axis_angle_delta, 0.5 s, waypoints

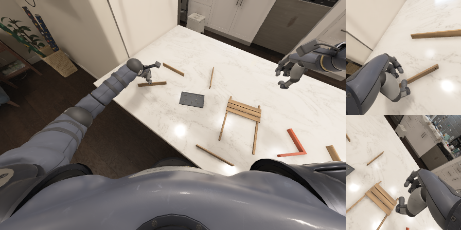R 419 -400 275, 0 0 -100, 98 -20 1, 17, tips 17 25 107, 17 69 108, 7 44 74, -10 40 66, -22 39 59. L 659 127 47, 1 -14 -99, -100 -9 0, 9, tips 17 -30 106, 18 -64 108, 6 -44 74, -10 -40 66, -21 -39 59. Base. Camera 114 -2 596, 47 -1 -89, -2 -100 0

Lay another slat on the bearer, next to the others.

right position: 0.0 0.0 0.0; thumb: 0.0 -0.1 0.0; index: 0.0 0.0 0.0; middle: 0.0 0.0 -0.1; ring: 0.0 0.0 0.0; little: 0.0 0.0 0.0
left position: -0.1 -0.4 -3.5; thumb: 0.0 -0.1 0.0; index: 0.0 0.1 0.0; middle: 0.0 0.0 -0.1; ring: 0.0 0.0 0.0; little: 0.0 0.0 0.0
base: 0.0 0.0 0.0
